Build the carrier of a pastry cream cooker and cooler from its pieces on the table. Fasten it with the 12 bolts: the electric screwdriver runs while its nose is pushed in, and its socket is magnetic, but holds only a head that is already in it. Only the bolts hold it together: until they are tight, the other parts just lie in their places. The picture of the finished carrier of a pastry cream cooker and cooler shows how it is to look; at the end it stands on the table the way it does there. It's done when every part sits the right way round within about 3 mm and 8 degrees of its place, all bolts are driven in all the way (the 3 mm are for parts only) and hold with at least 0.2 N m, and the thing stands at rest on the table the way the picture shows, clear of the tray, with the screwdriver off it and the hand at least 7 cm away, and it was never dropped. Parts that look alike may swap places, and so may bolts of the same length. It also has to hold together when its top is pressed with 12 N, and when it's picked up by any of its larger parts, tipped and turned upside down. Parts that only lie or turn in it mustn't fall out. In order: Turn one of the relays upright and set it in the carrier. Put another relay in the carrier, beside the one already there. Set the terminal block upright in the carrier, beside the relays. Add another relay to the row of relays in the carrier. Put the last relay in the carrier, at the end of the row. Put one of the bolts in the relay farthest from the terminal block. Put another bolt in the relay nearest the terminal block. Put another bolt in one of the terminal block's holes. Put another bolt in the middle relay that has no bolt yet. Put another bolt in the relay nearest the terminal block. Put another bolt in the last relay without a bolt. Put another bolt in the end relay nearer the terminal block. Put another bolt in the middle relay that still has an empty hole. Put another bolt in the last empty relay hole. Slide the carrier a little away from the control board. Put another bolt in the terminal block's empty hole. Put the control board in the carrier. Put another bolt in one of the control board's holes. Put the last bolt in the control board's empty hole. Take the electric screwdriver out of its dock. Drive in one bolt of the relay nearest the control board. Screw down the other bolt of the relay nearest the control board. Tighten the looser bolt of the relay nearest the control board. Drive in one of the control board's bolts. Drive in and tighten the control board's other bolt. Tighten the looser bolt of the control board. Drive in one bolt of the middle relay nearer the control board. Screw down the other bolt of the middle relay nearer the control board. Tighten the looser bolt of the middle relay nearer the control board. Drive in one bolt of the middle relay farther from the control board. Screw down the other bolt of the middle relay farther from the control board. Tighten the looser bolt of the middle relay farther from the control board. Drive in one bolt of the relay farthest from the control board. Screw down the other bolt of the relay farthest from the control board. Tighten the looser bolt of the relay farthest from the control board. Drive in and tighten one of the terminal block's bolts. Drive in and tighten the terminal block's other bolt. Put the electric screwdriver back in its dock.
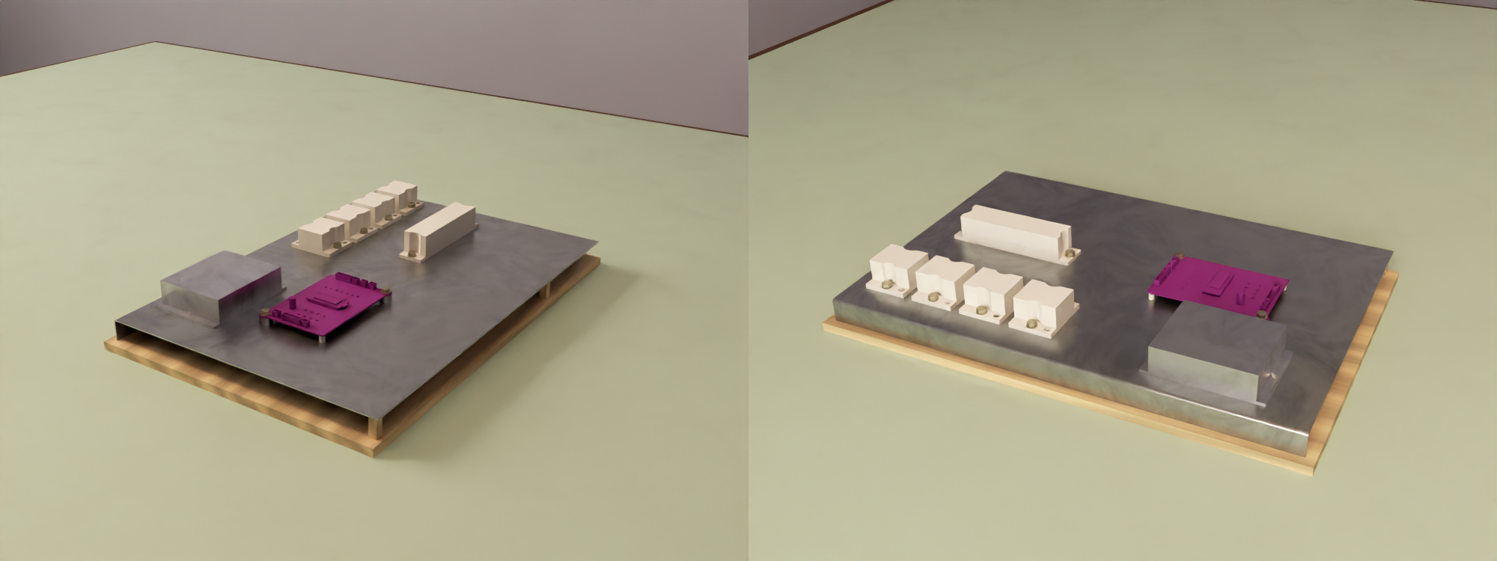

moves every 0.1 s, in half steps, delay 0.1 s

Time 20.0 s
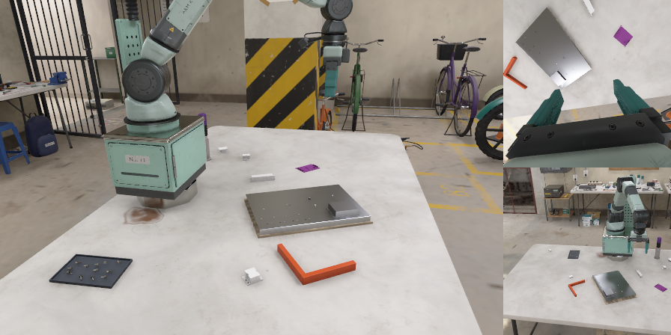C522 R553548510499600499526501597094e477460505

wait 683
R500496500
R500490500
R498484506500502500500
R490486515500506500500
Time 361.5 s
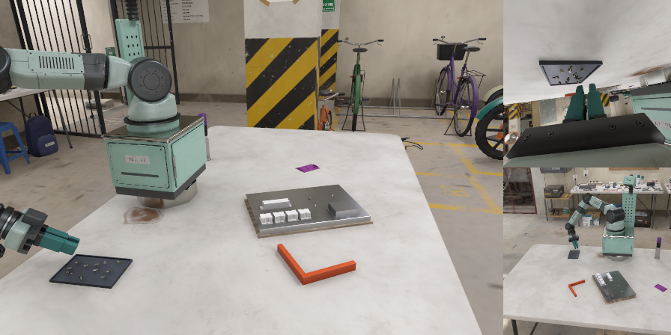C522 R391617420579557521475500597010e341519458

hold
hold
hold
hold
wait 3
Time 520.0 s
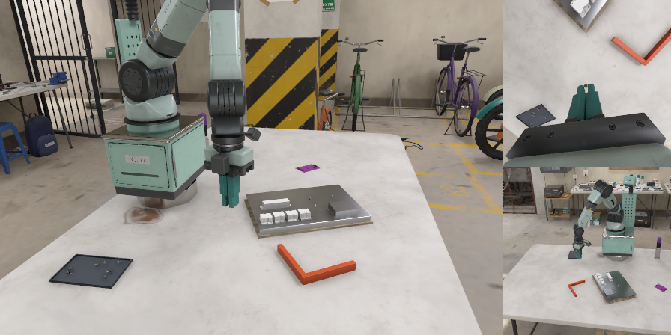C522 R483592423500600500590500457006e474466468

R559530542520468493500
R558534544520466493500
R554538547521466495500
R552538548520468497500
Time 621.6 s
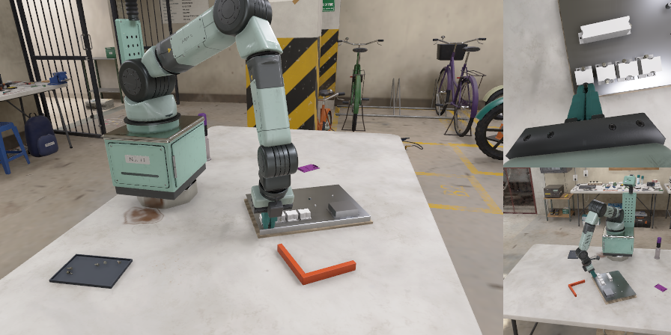C522 R503621448492592539598500519006e490494457

hold
hold
hold
hold
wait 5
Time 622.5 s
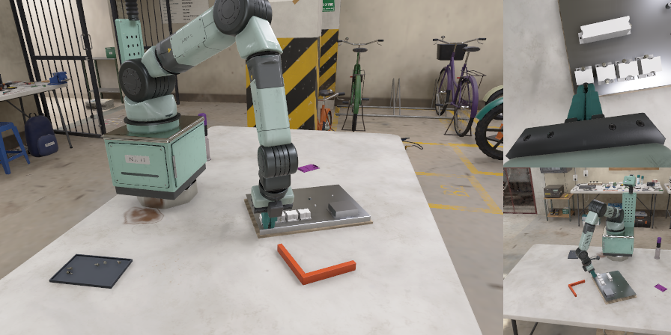C522 R503621448492592539598500519006e490494457

hold
hold
hold
hold
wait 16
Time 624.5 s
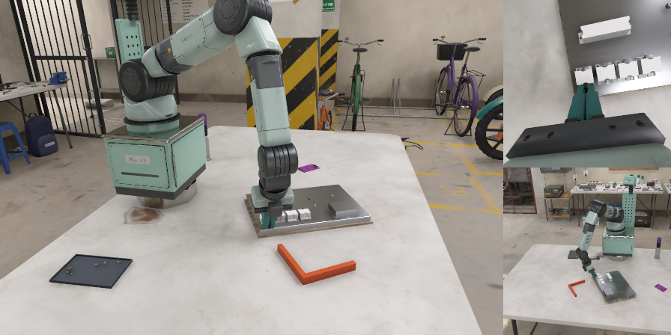C522 R503621448492592539598500519006e490494457

hold
hold
hold
hold
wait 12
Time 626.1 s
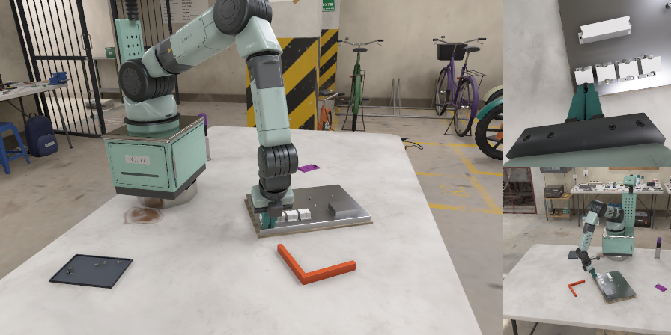C522 R503621448492592539598500519006e490494457

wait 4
R500500500500500500506
hold
hold
hold
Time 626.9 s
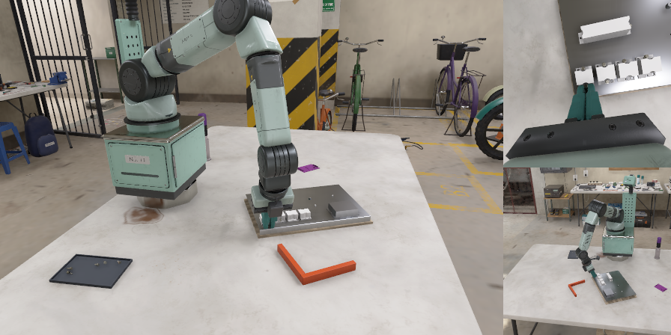C522 R503621448492592539598500519011e490494457

hold
R500492500
R501484498
R498470493500502500500
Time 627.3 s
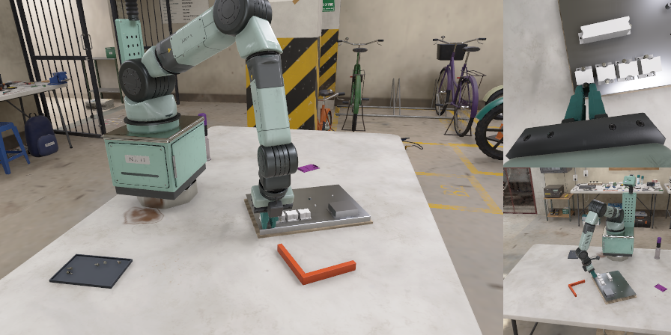C522 R503620448492592539598500519012e490493457

R495458490500506500500
R490442487498512499500
R483428489496520500503
R472416489496530500500
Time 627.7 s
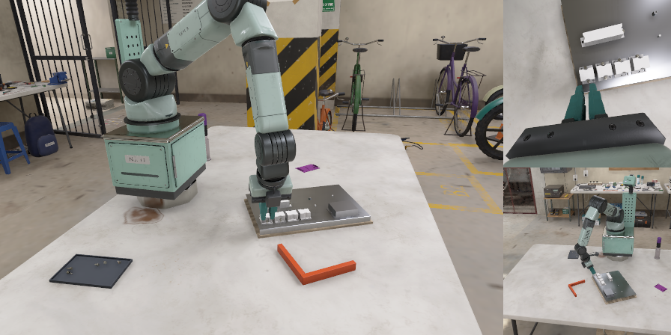C522 R501609446495592538599500513012e485482460

R466408489496534499500
R464408488496536499500
R464410488496538500495
R462408487496538500500
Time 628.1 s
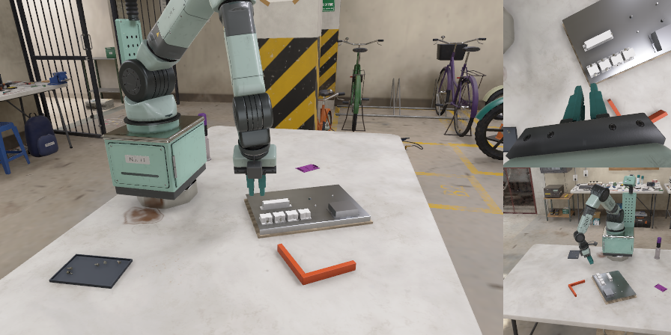C522 R495593444504594535600499490015e475469464

R461408489495538502500
R462412487493538502500
R462420487493536502500
R464430488492536503500
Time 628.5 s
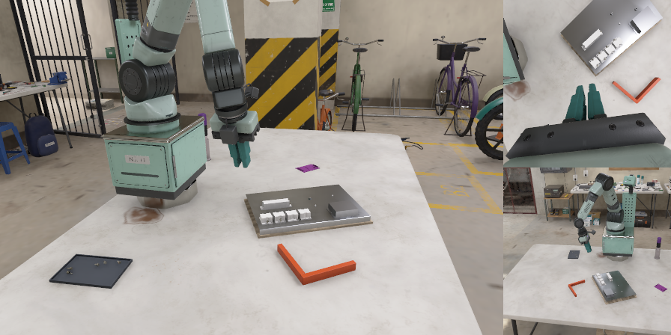C522 R487573441513595528593498462010e461455474

R466440489492536503500
R465446486490538505500
R464452488489536506500
R466458489487536506500
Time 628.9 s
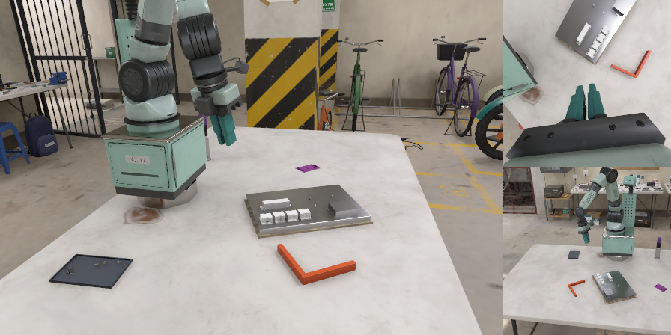C522 R478558438517597516577497436010e444445486

R464464488487536506500
R463470490488534508500
R464474492487534510500
R464480492487534512500
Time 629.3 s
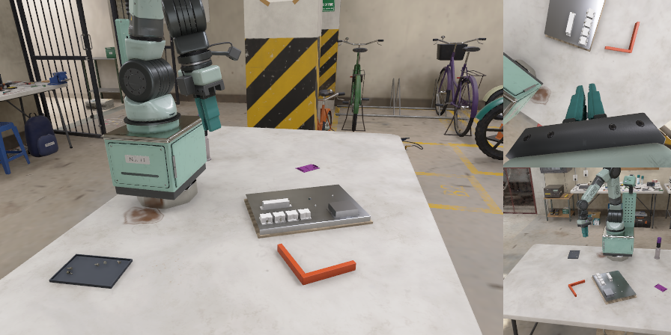C522 R471551436515599504560494421010e434442491

R462486493489534513500
R462492493488536515500
R464496492488534515500
R462502492489534517500
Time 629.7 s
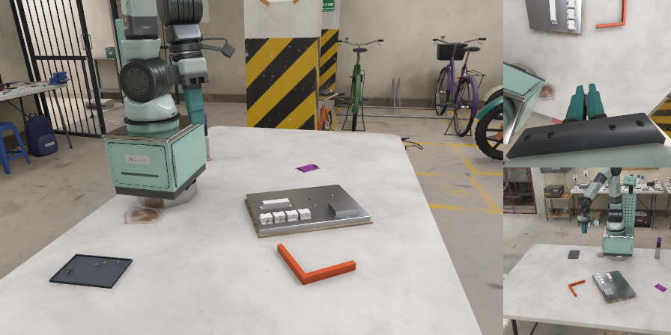C522 R463548435506599492539490409010e425441495

R460506493491534518500
R460510493491532518500
R460516493493532519500
R460522493496532520500
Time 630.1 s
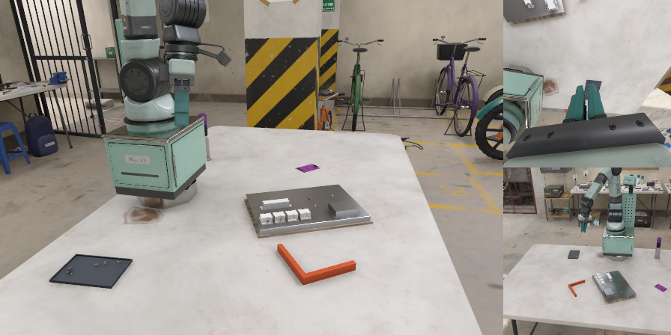C522 R455549433490598484517486402010e424441495

R458526492498530523500
R456532491499530523500
R454540491502532522500
R457546489506530524500
